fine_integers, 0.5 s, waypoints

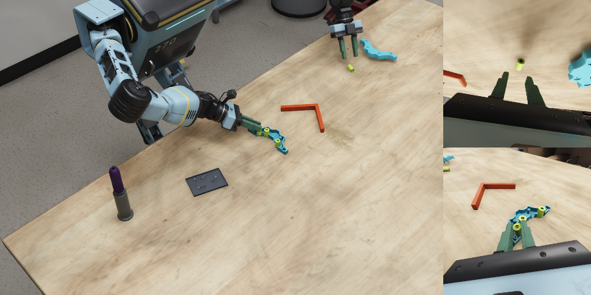R 510 2 37, 66 61 -44, 74 -62 25, 17. L 500 514 61, 51 -26 -82, 45 89 0, 36. Base. Camera 1423 -960 1251, -54 47 -70, 68 73 -4
50966,161,3664,-21498,-12222,-15062,1670,50035,51442,6121,5954,24710,-1847,3568,0,0,0

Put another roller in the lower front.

51187,170,3541,-21525,-12225,-15049,0,50040,51439,6132,5957,24710,-1845,3568,0,-4,-1
